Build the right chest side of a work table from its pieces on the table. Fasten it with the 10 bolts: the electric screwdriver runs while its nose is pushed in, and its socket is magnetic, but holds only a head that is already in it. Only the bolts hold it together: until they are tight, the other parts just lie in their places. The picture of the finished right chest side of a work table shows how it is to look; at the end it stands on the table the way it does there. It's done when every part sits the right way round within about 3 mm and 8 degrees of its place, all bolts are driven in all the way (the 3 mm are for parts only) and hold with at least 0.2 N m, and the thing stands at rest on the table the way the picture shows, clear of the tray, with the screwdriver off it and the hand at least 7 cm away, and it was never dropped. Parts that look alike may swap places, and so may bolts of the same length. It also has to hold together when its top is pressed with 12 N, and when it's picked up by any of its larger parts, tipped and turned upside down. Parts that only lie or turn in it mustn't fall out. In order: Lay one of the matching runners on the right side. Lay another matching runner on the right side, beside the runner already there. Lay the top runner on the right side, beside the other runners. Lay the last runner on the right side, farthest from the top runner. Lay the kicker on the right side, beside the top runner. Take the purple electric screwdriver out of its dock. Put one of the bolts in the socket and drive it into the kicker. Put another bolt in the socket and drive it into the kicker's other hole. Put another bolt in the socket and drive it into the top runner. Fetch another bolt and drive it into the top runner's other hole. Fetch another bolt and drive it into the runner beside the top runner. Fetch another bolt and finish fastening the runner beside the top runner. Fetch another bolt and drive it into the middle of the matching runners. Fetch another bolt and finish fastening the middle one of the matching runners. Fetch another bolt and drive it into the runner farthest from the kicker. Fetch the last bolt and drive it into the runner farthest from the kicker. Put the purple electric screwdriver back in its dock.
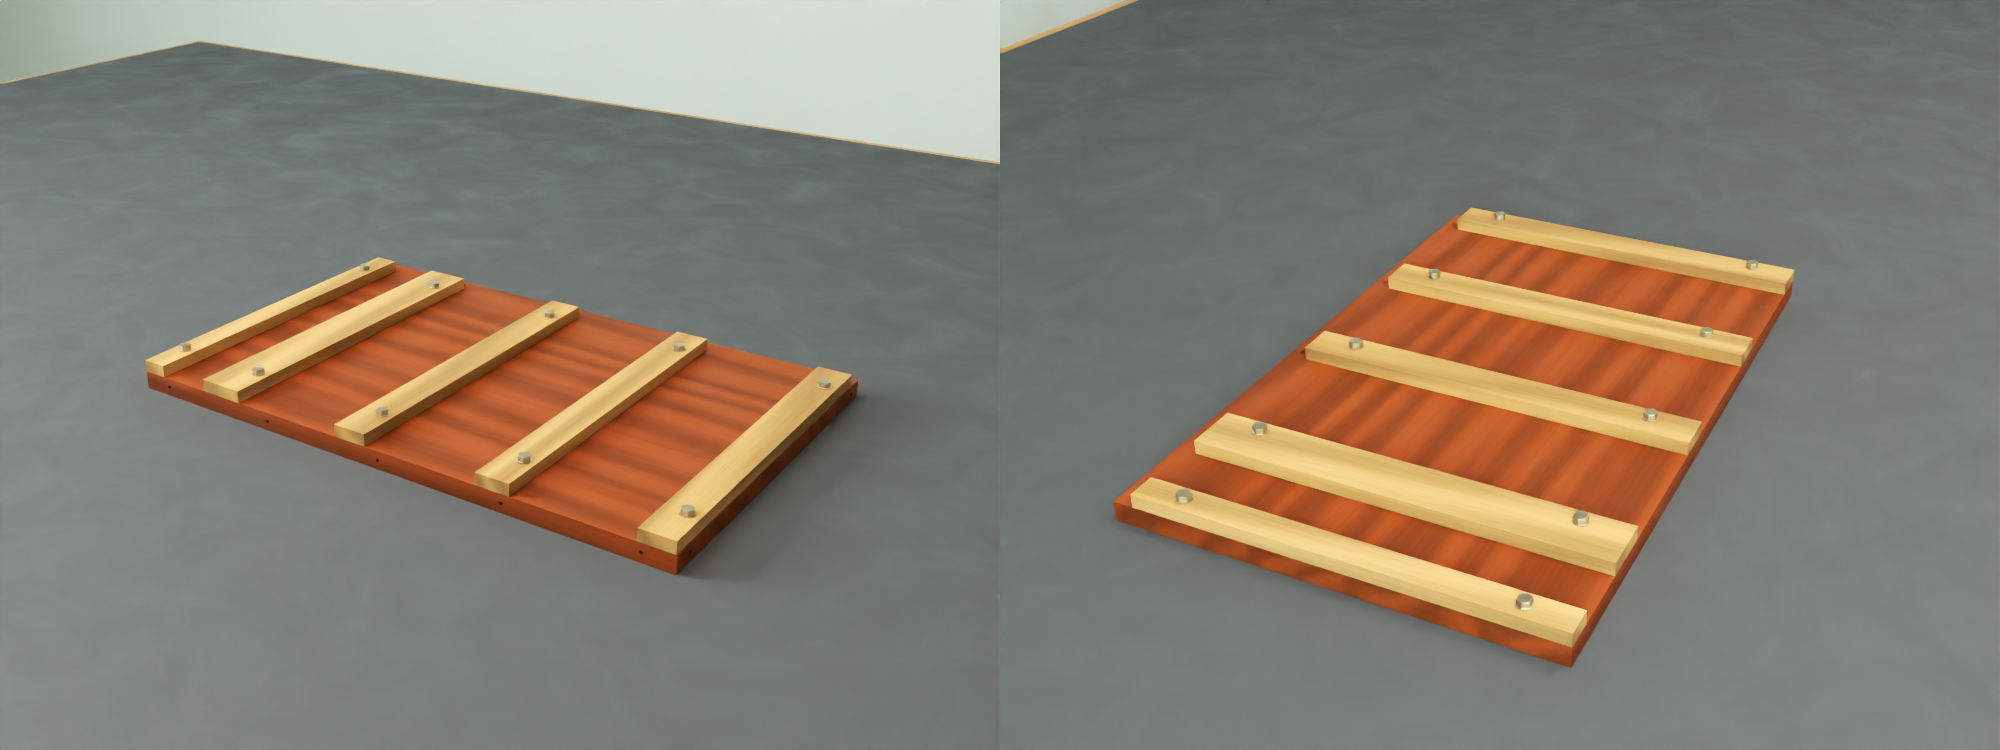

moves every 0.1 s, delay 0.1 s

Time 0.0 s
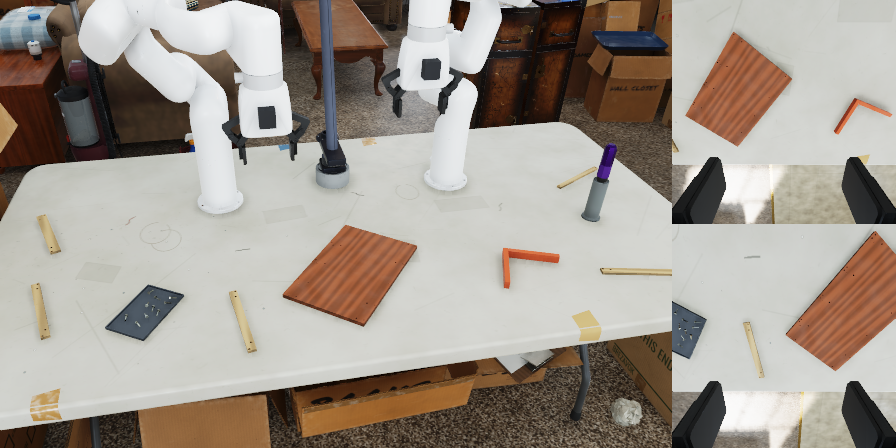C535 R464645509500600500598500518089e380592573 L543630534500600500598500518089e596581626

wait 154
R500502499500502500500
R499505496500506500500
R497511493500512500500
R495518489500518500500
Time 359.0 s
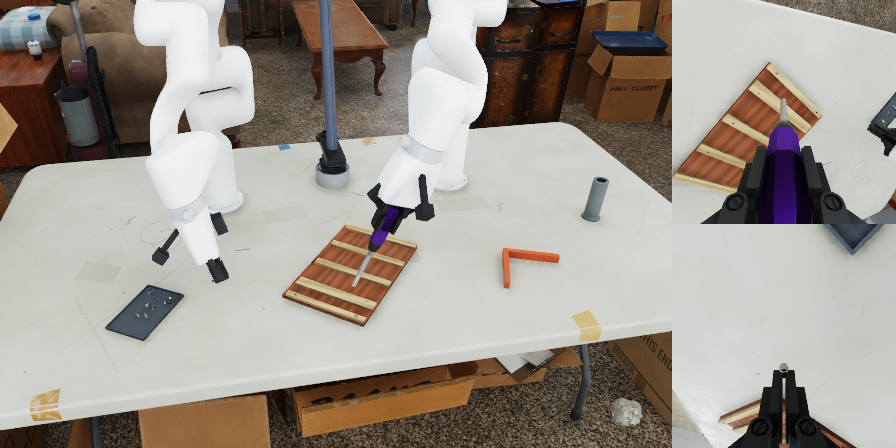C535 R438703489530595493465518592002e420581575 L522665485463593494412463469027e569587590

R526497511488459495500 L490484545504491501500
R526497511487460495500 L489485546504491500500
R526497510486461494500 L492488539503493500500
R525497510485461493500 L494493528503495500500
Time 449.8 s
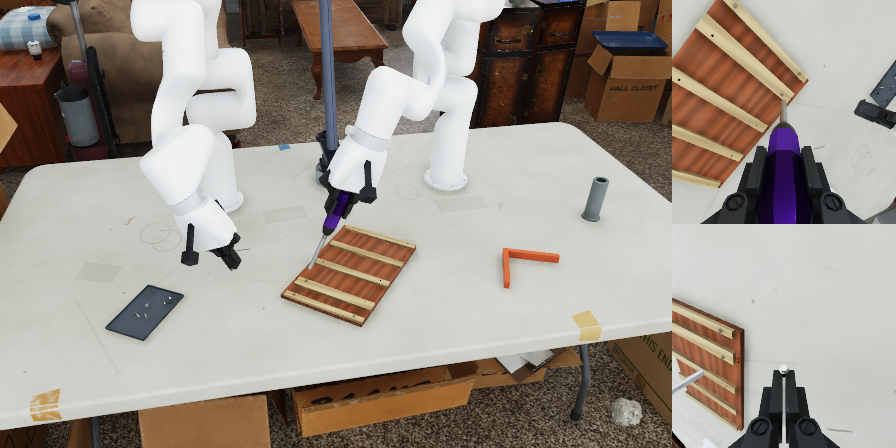C535 R446700498546589498412546512002e418580581 L501668504463593492412462471027e571583601

R535495511482461496500 L530474515505487501500
R535495509482462495500 L527480515505489501500
R534496509481463495500 L522486513504492501500
R535496509480462495500 L517492510503494500500
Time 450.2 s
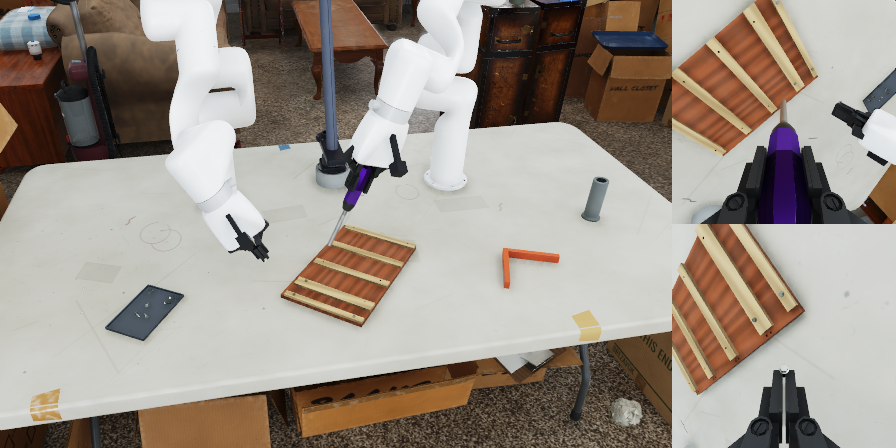C535 R459699502551586502423547457002e419580582 L511659510463593492418463455027e575580611

R535497509480462494500 L509499508502496500500
R534498508480463493500 L503502504
R536501509479463493500 L501503501
R535504509478465493500 L499502500
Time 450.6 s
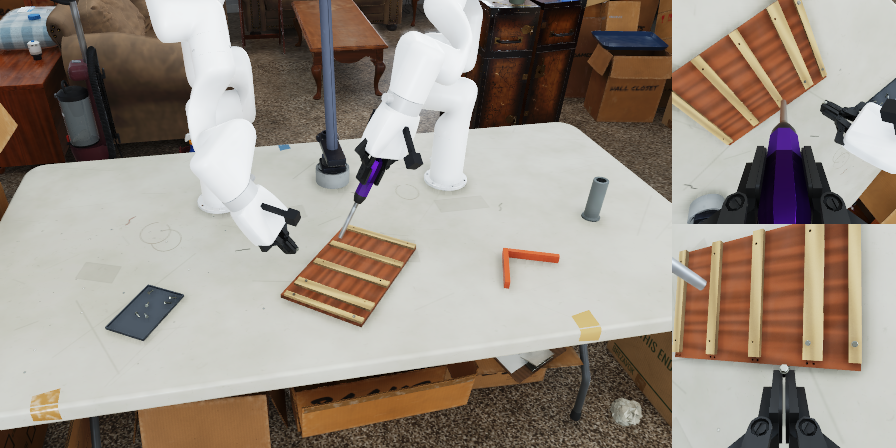C535 R474698506556583507465531412002e422580580 L516657514463593492422464449027e577580616

R532507509481469493500
R526509507484475494500
R519511505490485496500 L500500500
R513511503495493498500
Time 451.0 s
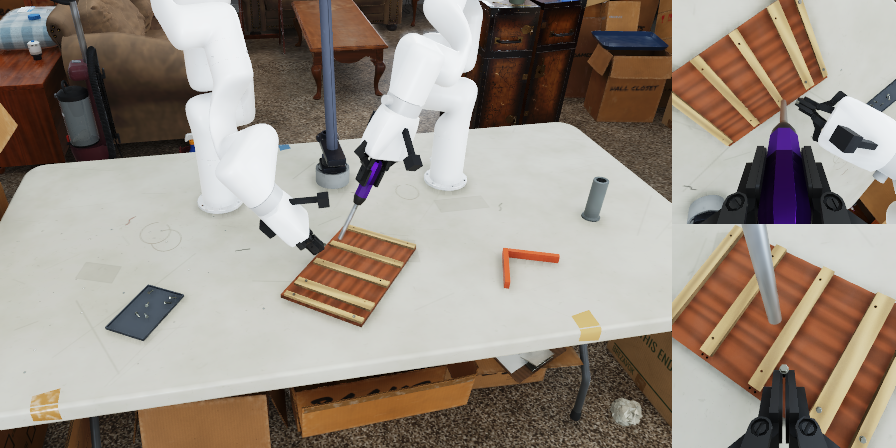C535 R489701509560579511514503401002e427582574 L516658514463593492421464449027e577580615

R508509502
R506505501 L500499500
hold
R501501500
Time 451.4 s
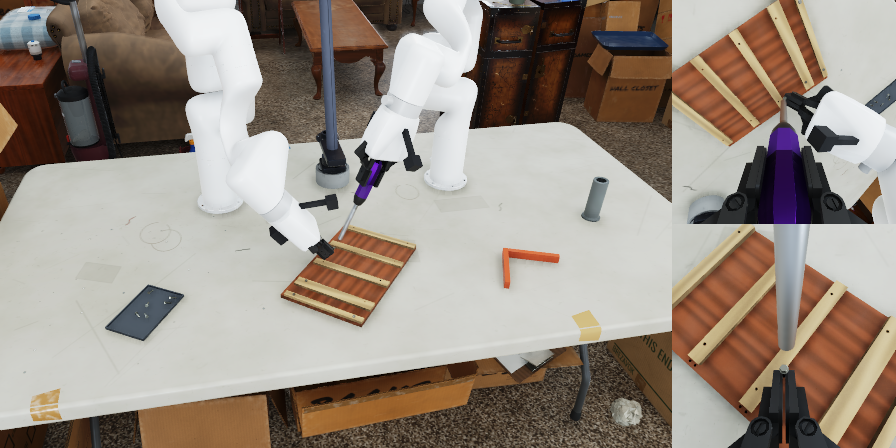C535 R493704510560579511518500402002e428583572 L516658514463593492421464449027e577580615

hold
hold
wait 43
L499500500
L499502500
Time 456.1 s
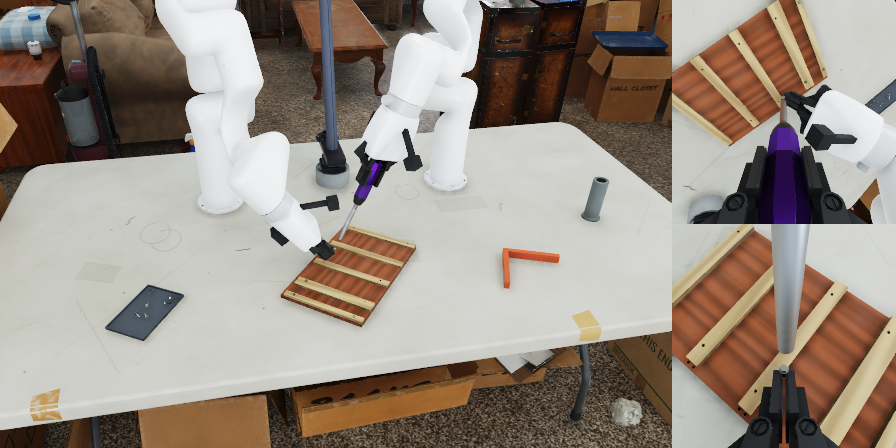C535 R493704510560579511518500402002e429583572 L516658514463593492422464449027e577580615

L498504501
L498505501
L497505500
L498505499500499500500
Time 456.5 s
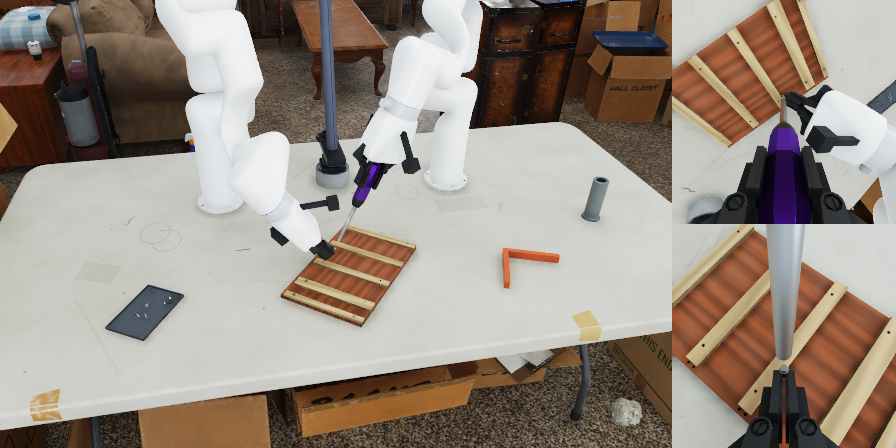C535 R493704510560579511518500402002e429583572 L515660514463593492421464449027e576580615

L498505500
L498505500
L498505500
L499503500
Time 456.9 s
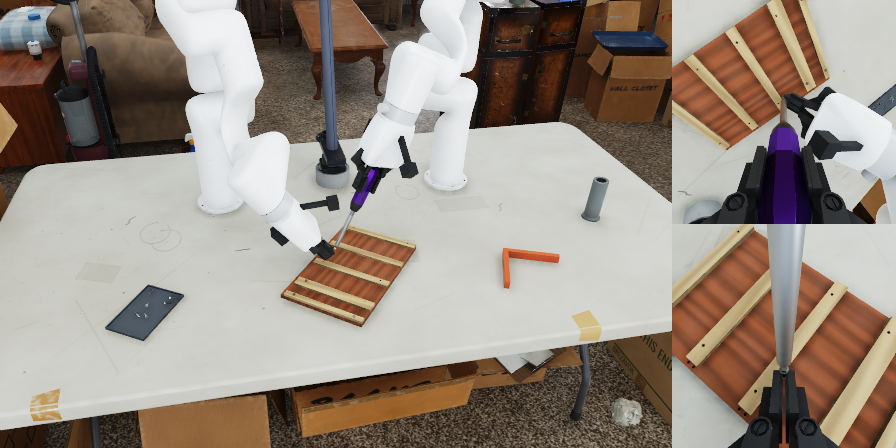C535 R493704510560579511518500402002e429583572 L514663514463593492422465449027e576580614

R500499500 L499502499
hold
L499501500
L499500500
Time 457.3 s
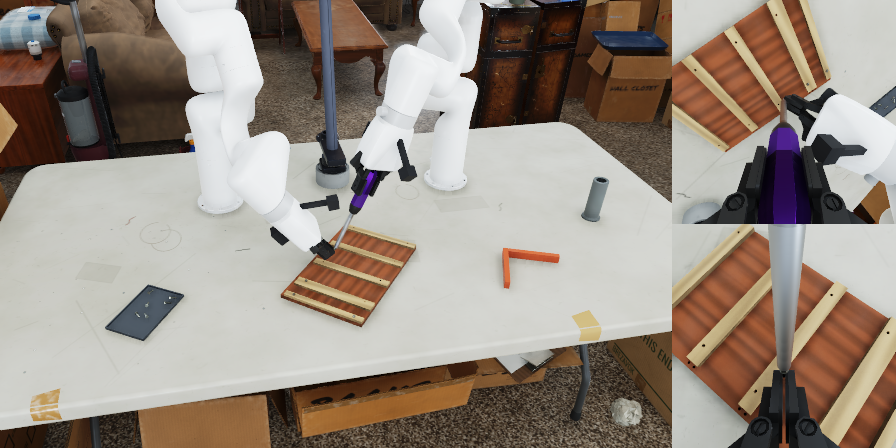C535 R493704510560579511518500402002e429583572 L513664513463593492422464449027e576580613

hold
L500501500
L500501500
L499501500
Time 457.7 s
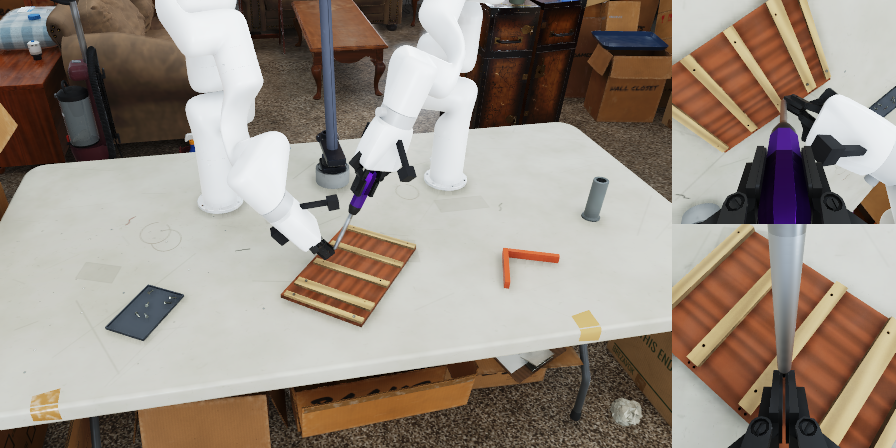C535 R493704510560579511518500402002e429583572 L513665514463593492422465449027e576580613

L499501499
hold
R500499500 L501499500
hold
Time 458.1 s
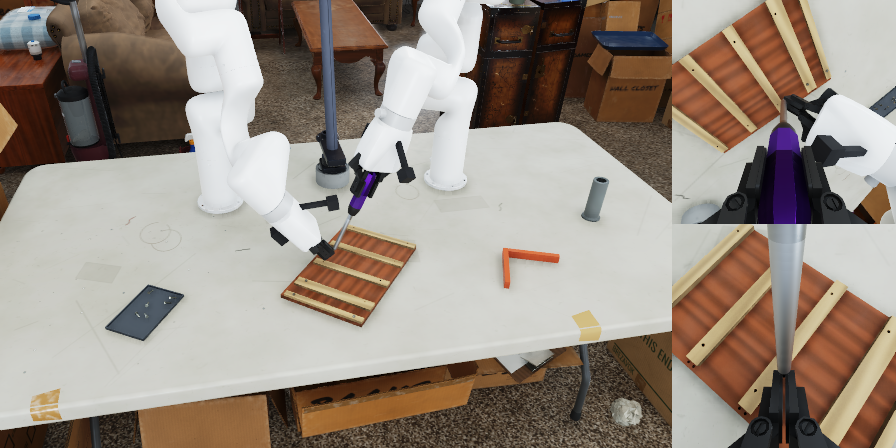C535 R493704510560579511518500402002e429583572 L513665514463593492422465449027e575580612

hold
hold
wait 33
L500500500498506499500
L499501499495513499500
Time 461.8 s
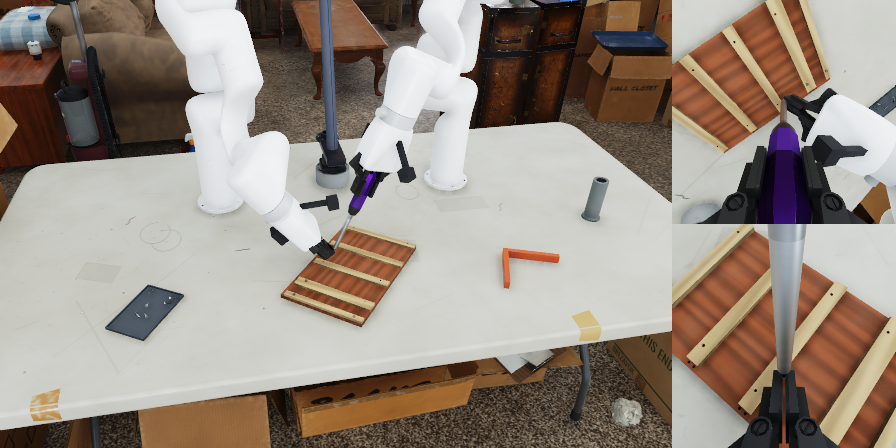C535 R493704510560579511518500402002e429583572 L513665514463593492422464449027e575580613

L499501499493517499500
L499500500493517498500
L499500500492518498500
L500500500493518499500
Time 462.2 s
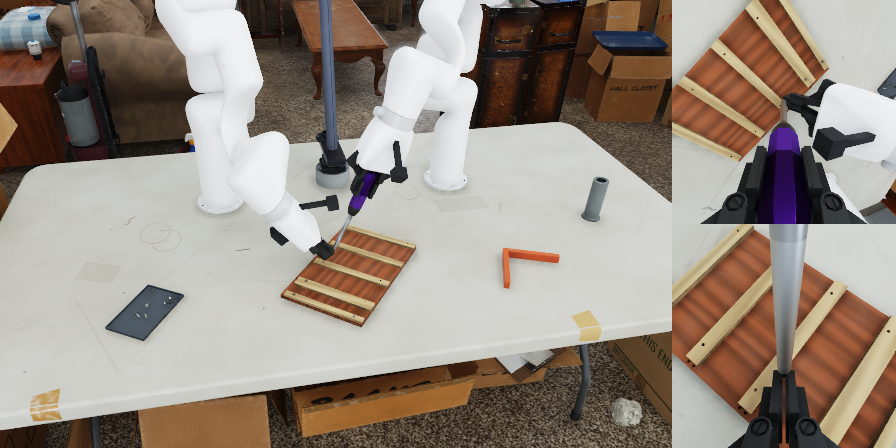C535 R493704510560579511518500402002e429583572 L513665513463593492411462475027e575580612

L500501500493517499500
L500501500493517499500
L500500500492518499500
L500500500493518499500
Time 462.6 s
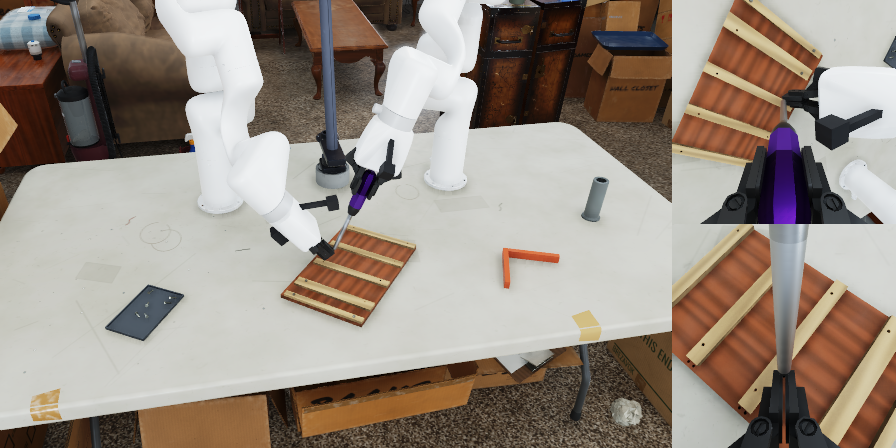C535 R493704510560579511518500402002e429583572 L513665513462592493407462504027e575580612

L499500499495512499500
hold
hold
hold
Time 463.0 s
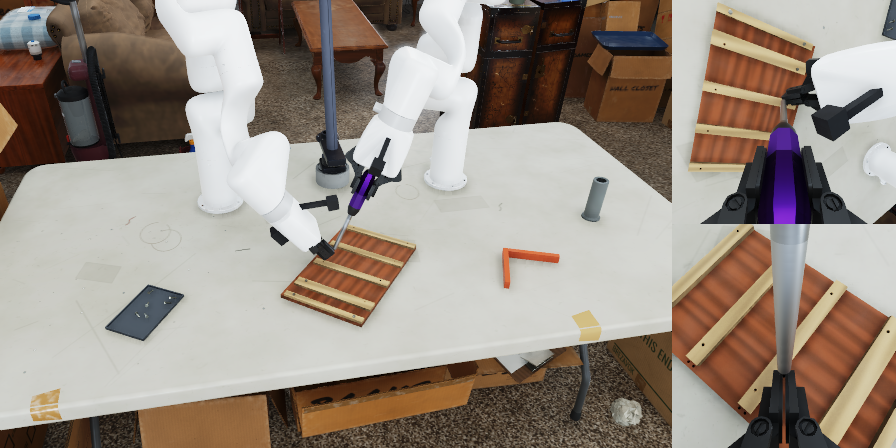C535 R493704510560579511518500402002e429583572 L513665513462592493409464519027e575580612

hold
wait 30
L500500500499501500500
L499500500496507499500
L499500500494514499500
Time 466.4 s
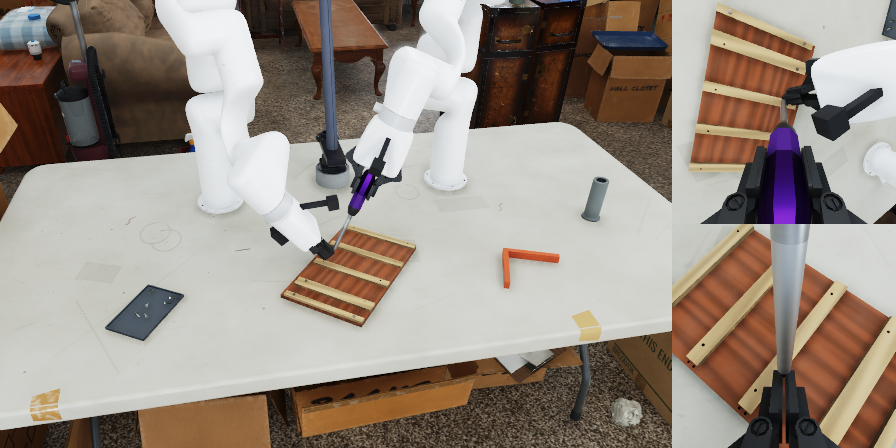C535 R493704510560579511518500402002e429583572 L513665513462592493409465524027e575580612

L499500500492518499500
L500500500492518499500
L500499500492518499500
L500499500493517499500
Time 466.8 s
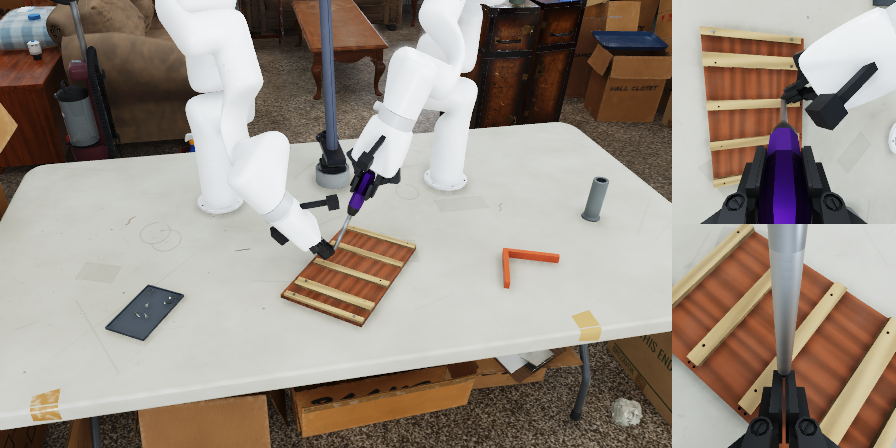C535 R493704510560579511518500402002e429583572 L513665513462592493417470548027e575580612

L500499500493518499500
L500499500493518499500
L500499499493518499500
L500499500493516499500
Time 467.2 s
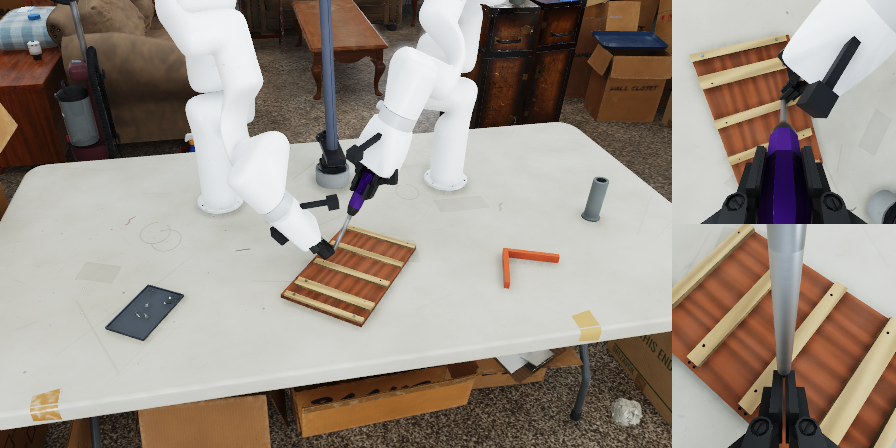C535 R493704510560579511518500402002e429583572 L513665513462592493433478571027e575580612

L500499500496510499500
hold
hold
hold
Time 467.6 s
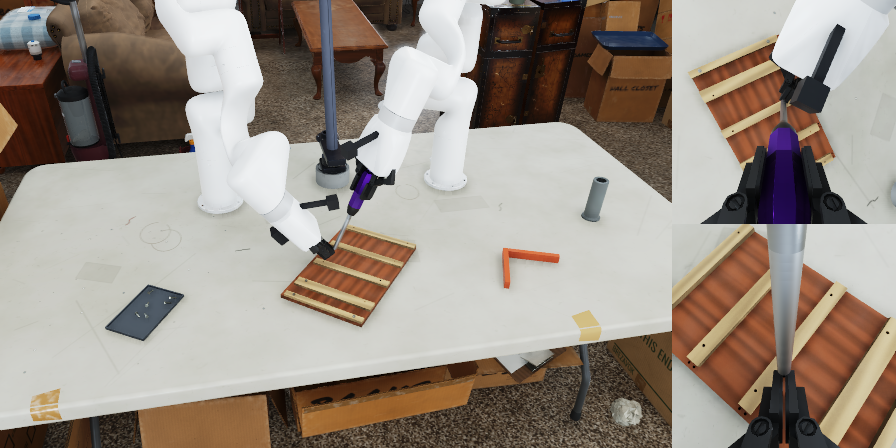C535 R493704510560579511518500402002e429583572 L513665513462592493442482580027e575580612

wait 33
R500501500500500500514
R500501500500500500504
hold
hold
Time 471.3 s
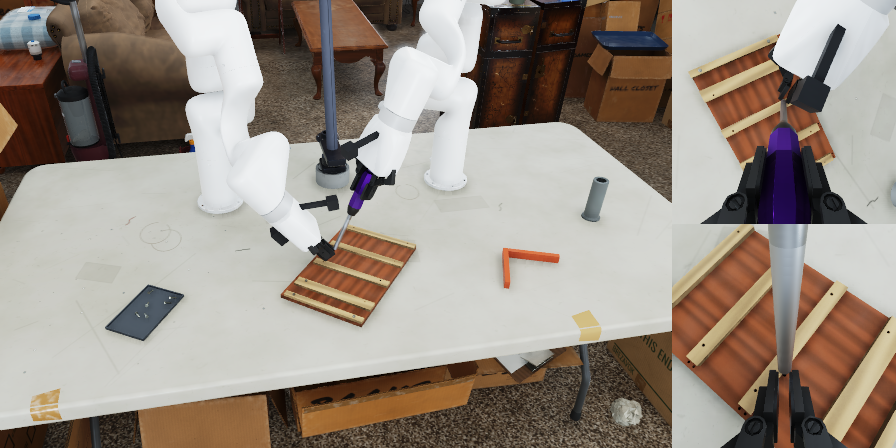C535 R493704510560579511518500402014e429583572 L513665513462592493442482580027e575580612

hold
hold
R500499500 L500499500
R497495500 L501496499500498500500
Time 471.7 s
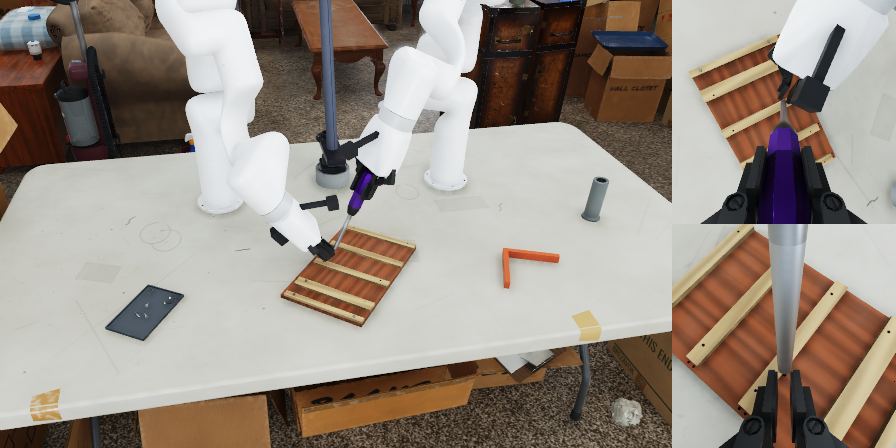C535 R493704510560579511518500402010e429583572 L513665513462592493442482580027e575580612

R493490499500501501500 L503492497501496499500
R482486496503504503500 L503491491504491498500
R472483495506509505500 L503495485506486496500
R459486491509515509500 L503498481508482494500
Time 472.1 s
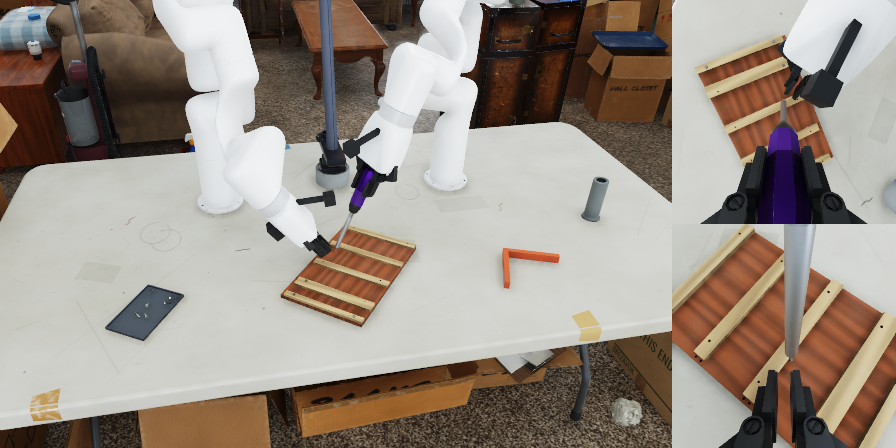C535 R487700509558581510513503401010e424581578 L513662511465593493434480573027e575581609

R452492491512520511500 L502498479507480494500
R448499490512523512500 L502500479506480494500
R446502488512524513500 L501501478506479494500
R449504488511523513500 L500501478506479494500
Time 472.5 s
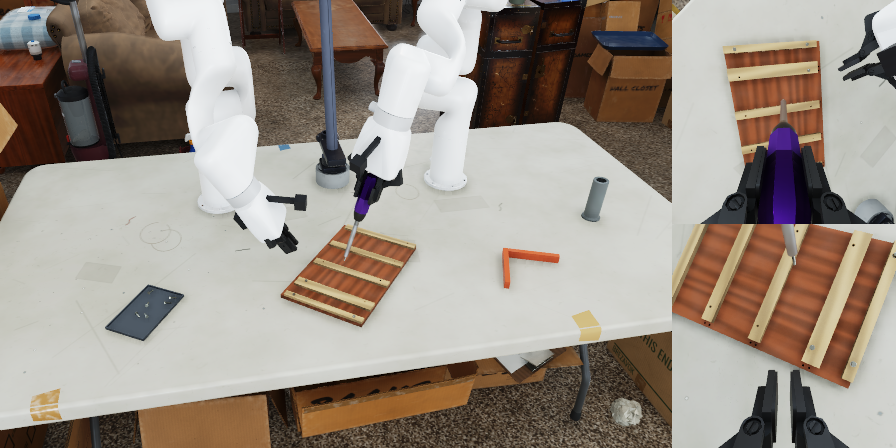C535 R467697505548588508481519404010e420580583 L514662502476597495414481548027e571583599

R447506488510525513500 L500501478505479493500
R450507489508525513500 L500503480504479493500
R448509489507525512500 L501503479503479494500
R449509489507525512500 L501504479503479494500
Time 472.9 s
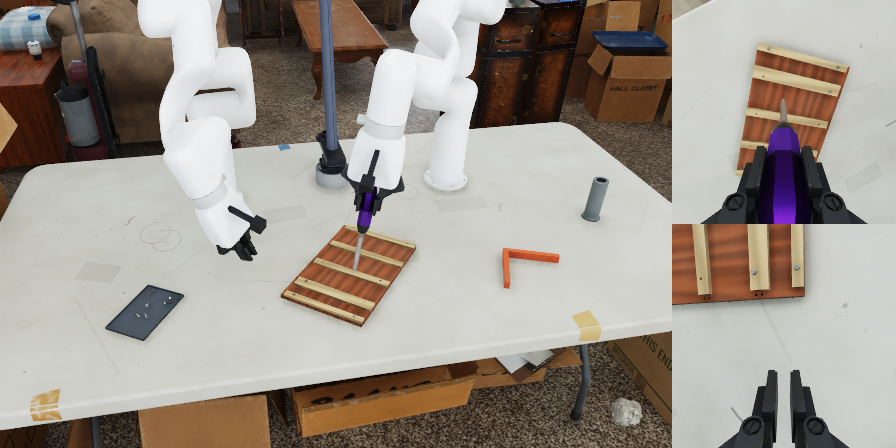C535 R444699501533594505443524421010e418580582 L515663492487599496402488516027e567588589

R449509488506526512500 L501505480503480493500
R448508487504526512500 L499504483502483494500
R447507488503526512500 L499504488501487496500
R447507487502527512500 L500504491500491497500
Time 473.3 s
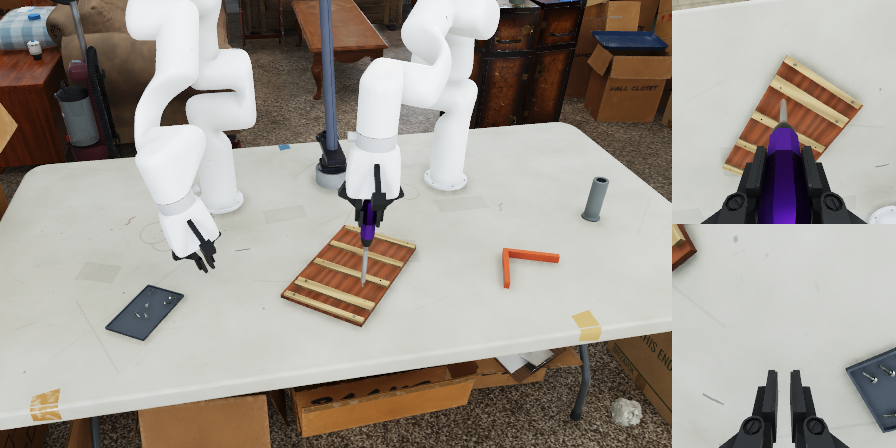C535 R421703496519598503414518452010e417581578 L515666485497600498401497489027e562594581

R450510489501526511500 L500507496500495498500
R454512489500524510500 L500506498
R463512491500520508500 L501504499
R477512494500513505500 L500501500500499500500
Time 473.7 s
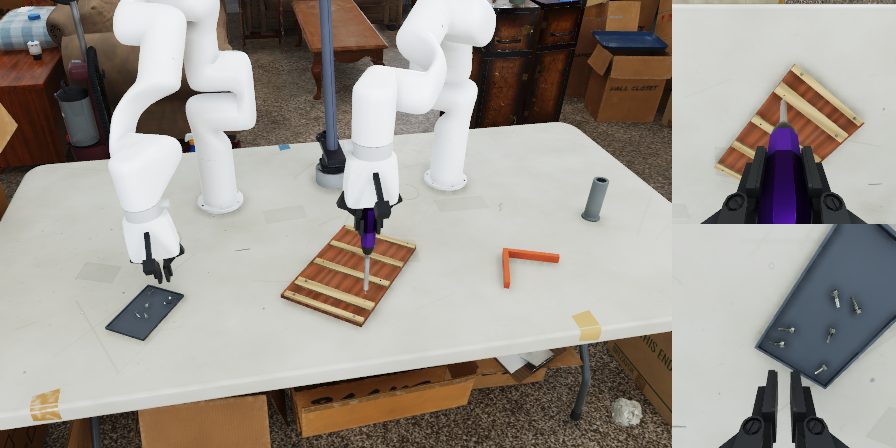C535 R402707492505600501401506484010e416582572 L515668483500600498402499482027e561595580

R486511498499507503500
R494510500499503502500
R498507499499502502500
R501505500500501501500
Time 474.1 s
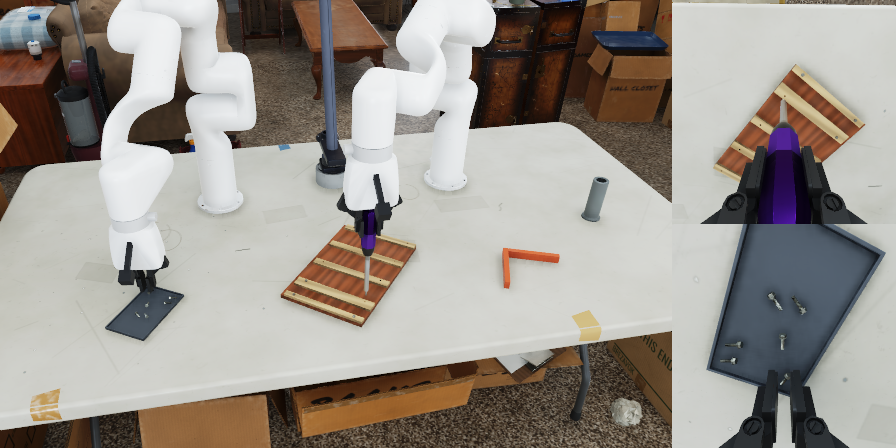C535 R394712490500600500400500498010e416584566 L515669483500600498402499481027e561595580

hold
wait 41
L500500500
L500501500
L500503499
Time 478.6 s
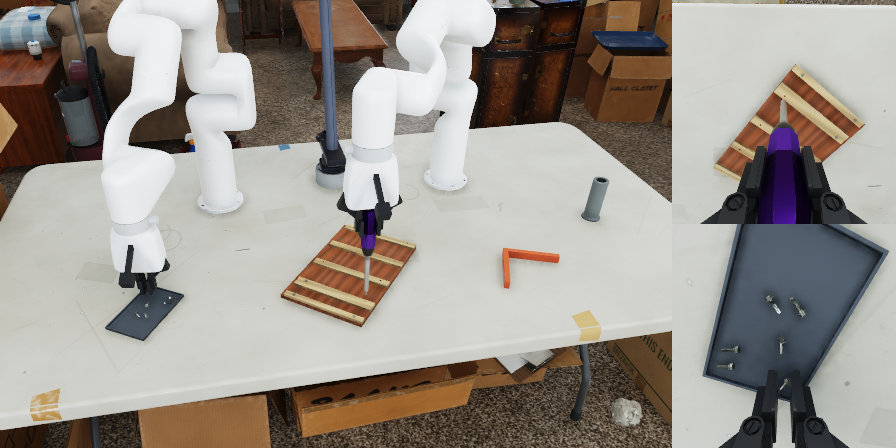C535 R395713490499600500400499498010e416584566 L515669483500600498402499481027e561595580

L499504499
L499504499
L499503499
L499504499
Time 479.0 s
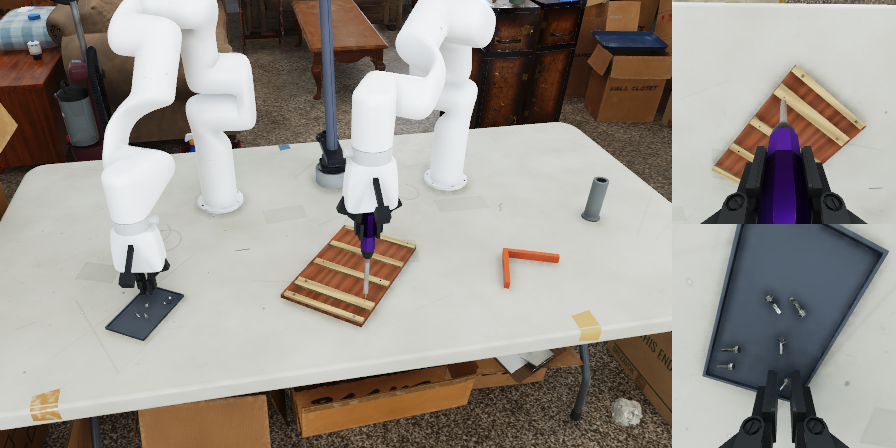C535 R395713490499600500400499498010e416584566 L514671482500600498402499481027e561595579

L500503500
L500502500
L500501500
L500501500
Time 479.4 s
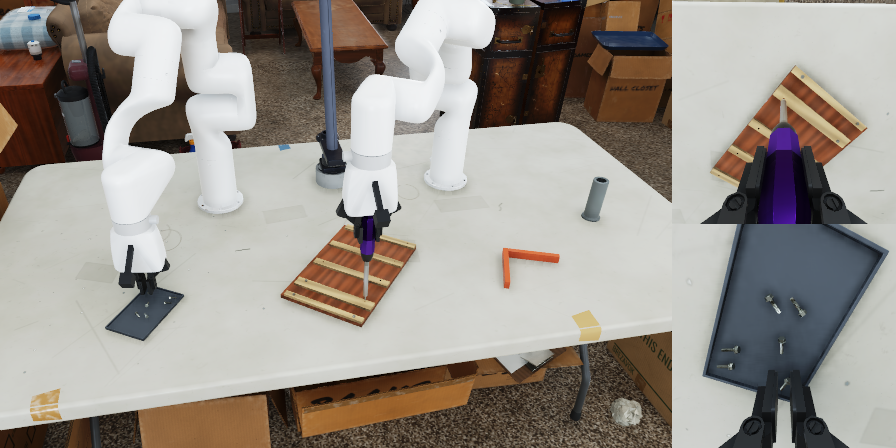C535 R395713490499600500400499498010e416584566 L514672482500600498402499481027e560596579

L500501500
L500501500
L500501500
L500501500
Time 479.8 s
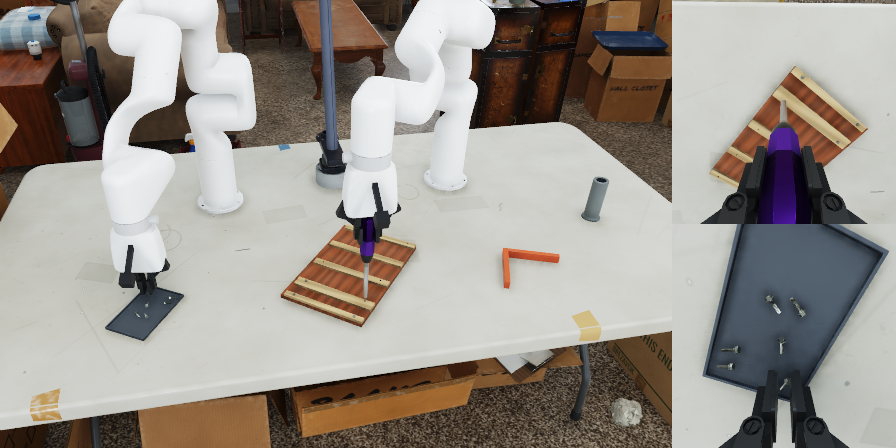C535 R395713490499600500400499498010e416584566 L514673482500600498402499481027e560596579

hold
L500501501
L500501500
L500501500
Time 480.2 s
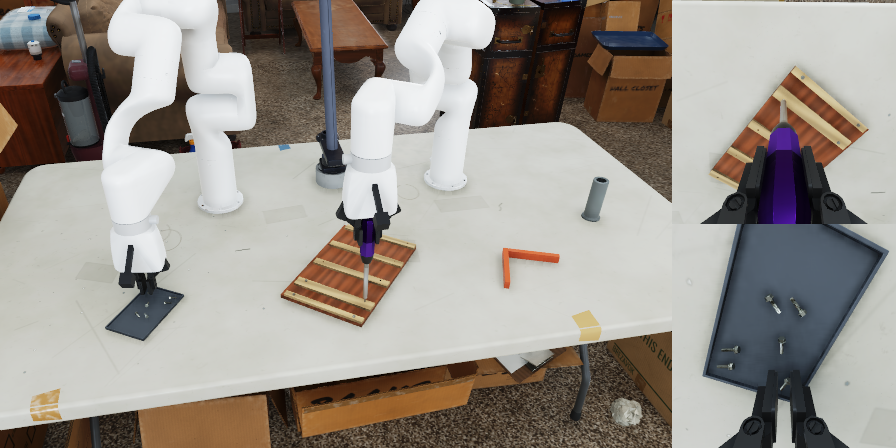C535 R395713490499600500400499498010e416584566 L514674482500600498402499481027e560596579

L500501500
L500501500
hold
hold
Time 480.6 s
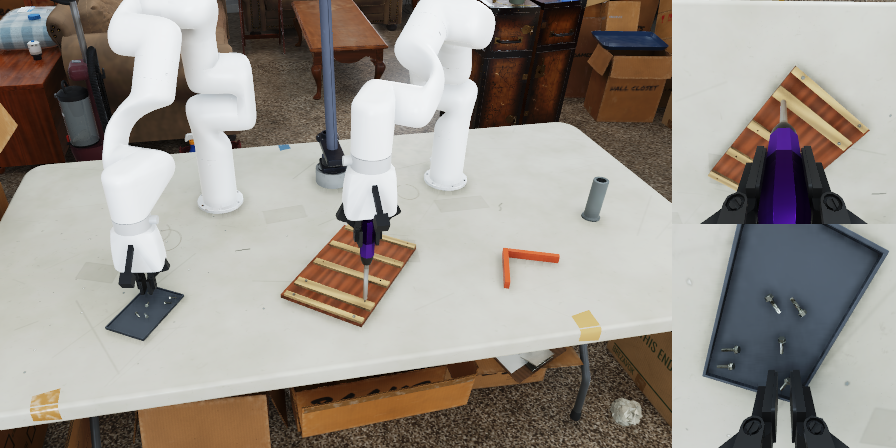C535 R395713490499600500400499498010e416584566 L514674482500600498402499481027e560596579

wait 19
L500500500
L500502500
L500504500
L500505500
